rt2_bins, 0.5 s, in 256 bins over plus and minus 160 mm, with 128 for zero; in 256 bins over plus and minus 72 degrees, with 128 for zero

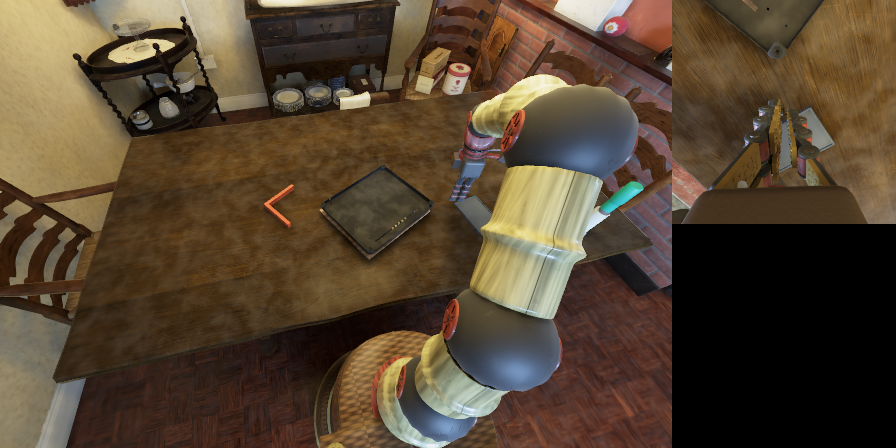R 529 -343 860, -2 -11 -99, 93 -37 2, 6. Base. Camera 46 172 1528, 56 -13 -82, -22 -97 0

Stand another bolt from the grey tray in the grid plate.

0 114 216 129 120 136 157 243 128 128 128
